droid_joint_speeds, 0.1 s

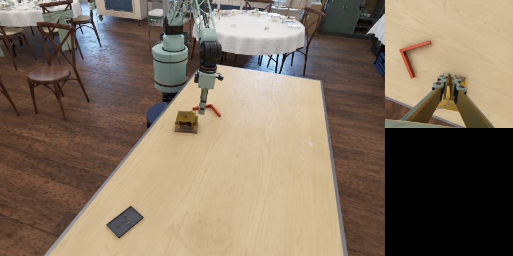R joints 81 50 79 -5 52 -70, 155 -904 104, -8 1 -100, -13 -99 0, 5. Torso joints 50. Base. Camera -26 -2096 867, 9 80 -59, 100 -9 2

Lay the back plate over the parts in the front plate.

[0.01, 0.07, 0.03, -0.01, -0.10, 0.00, 0.96, 0.000, 0.000, 0.000, 0.00]
